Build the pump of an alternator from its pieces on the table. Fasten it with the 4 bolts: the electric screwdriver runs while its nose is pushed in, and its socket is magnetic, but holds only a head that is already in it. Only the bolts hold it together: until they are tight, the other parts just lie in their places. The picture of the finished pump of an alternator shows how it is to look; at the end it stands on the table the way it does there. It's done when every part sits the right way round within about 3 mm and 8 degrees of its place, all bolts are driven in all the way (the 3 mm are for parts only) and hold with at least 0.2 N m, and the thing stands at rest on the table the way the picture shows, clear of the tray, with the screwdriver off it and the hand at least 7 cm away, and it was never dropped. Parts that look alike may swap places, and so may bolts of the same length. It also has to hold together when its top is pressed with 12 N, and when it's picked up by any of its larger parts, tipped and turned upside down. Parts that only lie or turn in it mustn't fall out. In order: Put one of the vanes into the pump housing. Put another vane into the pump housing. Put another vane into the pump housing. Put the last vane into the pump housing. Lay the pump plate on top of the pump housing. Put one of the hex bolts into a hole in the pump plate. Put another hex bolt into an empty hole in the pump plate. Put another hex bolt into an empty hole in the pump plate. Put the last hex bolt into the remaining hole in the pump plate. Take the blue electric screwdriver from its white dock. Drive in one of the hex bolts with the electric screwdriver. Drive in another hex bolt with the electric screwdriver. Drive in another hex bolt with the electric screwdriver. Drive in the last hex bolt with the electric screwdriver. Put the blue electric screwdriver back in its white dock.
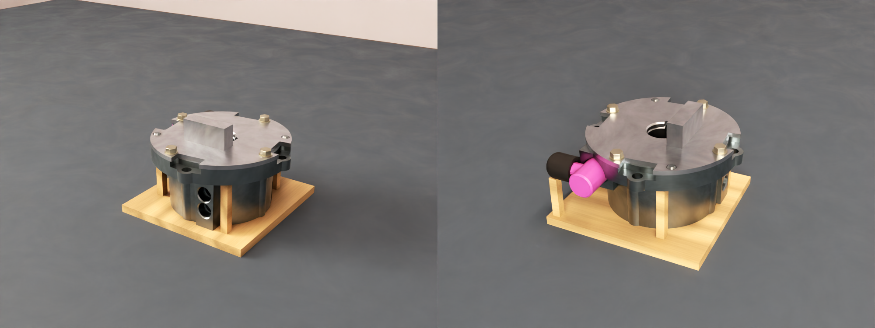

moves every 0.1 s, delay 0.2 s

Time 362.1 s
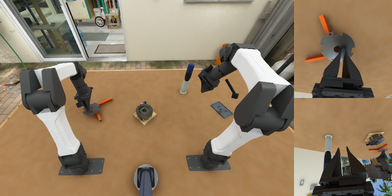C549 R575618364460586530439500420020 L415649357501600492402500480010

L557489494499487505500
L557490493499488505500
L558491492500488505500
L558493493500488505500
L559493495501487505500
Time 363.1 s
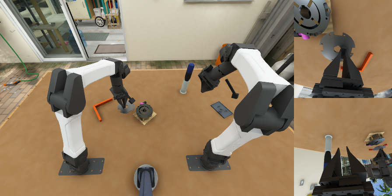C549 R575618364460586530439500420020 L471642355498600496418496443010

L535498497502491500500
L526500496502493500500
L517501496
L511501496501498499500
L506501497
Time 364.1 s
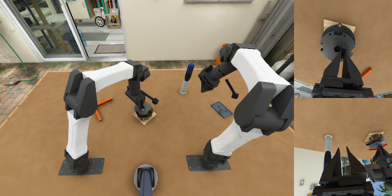C549 R575618364460586530439500420020 L490642352499600500429499430010

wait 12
L503498500
L504498499
L505500498501500499500
L505502497
L505503497501500500500
L505504498
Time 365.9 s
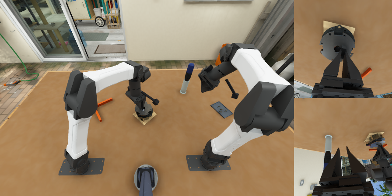C549 R575618364460586530439500420020 L491643351499600500429499430010

L504505499
L503506499
L502506499
L501505500
L501504501
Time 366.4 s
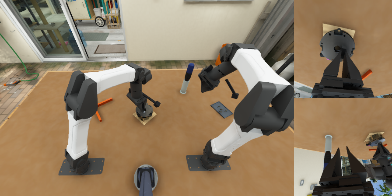C549 R575618364460586530439500420020 L492645350499600500428499430010

L501503501
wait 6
L501502501501500501504
hold
L501501501500500501514
L501500501500499500508
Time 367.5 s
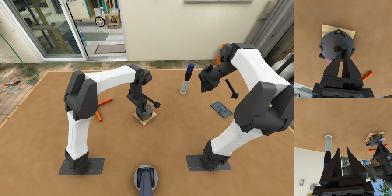C549 R575618364460586531439500420020 L492646350499600500428499430010

L500498500
L499494500500500500507
L499488501501500500500
L499484501
L498483500500499500500
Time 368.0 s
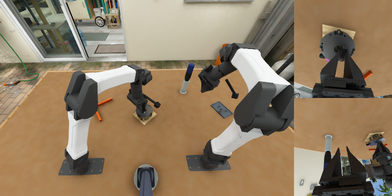C549 R575618364460586530439500420020 L493645350499600500429499430026

L498485500
L499488500
L500492501
hold
hold
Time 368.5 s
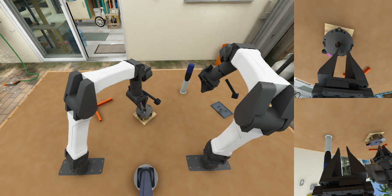C549 R575618364460586531439500420020 L493638350499600500429499430026

hold
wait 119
R500498499499500500500 L499496499500500500500
R502496499498502499503 L499491499501501499500
R505495499497507499500 L495486499501504497500
R508497500495512498500 L490483499500508495500
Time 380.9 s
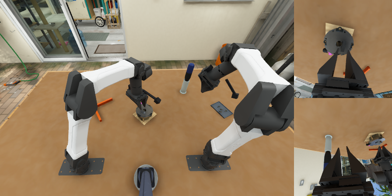C549 R575617364460586530439499420020 L492637350499600501429500430026

R512501501493519497500 L481482500500514493500
R517507502491525496503 L471482501500519491503
R521512502490530496503 L460485503501525489500
R523515502491533496494 L454488504502529488495
R523517501491535496500 L451490506505531488500
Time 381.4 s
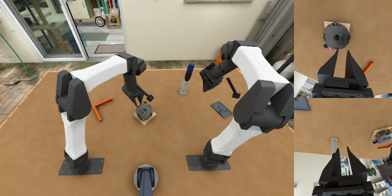C549 R579618364471591531420495440023 L484630351507600501416506446029

R523517500492536495495 L450491506507532487500
R523517500493536495500 L452491506509531488500
R522517500495537495500 L453492506512530488500
R522517500496537495500 L452492506514530489500
R522517500497537495500 L452491506516529491503
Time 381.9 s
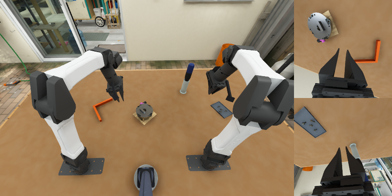C549 R590625365494595530400496493016 L460626354521598504403522494022

R523517500498537495500 L451491506518529492500
R523517500499537494503 L451492506520528494497
R523517500500537494500 L451492507522528496500
R523516500501536493500 L454491507523526497500
R523516501503536493500 L458491507521523499500
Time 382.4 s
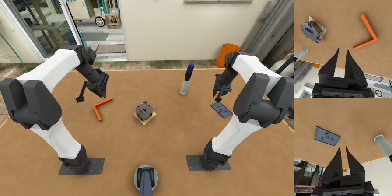C549 R600633365517596523414503551016 L435621357533593518413522545021

R523517501504536492503 L464493506519519500500
R523517501505535492503 L473495504514514501500
R523517501505535491495 L481497503510510501500
R522516501506532491500 L490498502506506501500
R521515500506528491500
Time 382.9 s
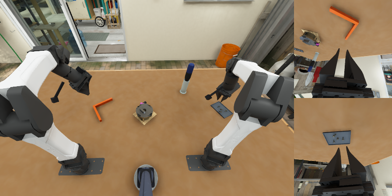C549 R610640365538592513456505590018 L417618360538587532432503573021

R519514498505522493500
R516512497503516495500
R512509497502508497500
R508505497
R505503498
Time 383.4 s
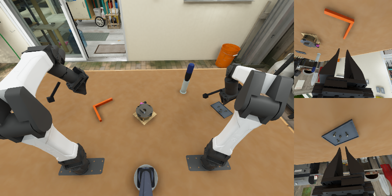C549 R618647364550587504491501600014 L416617360538587533434500576021

R503501499
R502501500501500500500
R501500500
hold
hold
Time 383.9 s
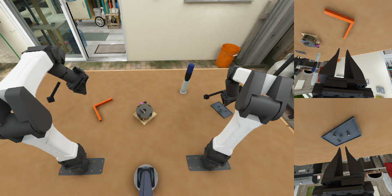C549 R620648363550586503493500600014 L416617360538587533434500576021

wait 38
R500501501
R500505501500500499500
R499510500500501499500
R500515500500502499500
R500518500500502499500
R500519500500502499500
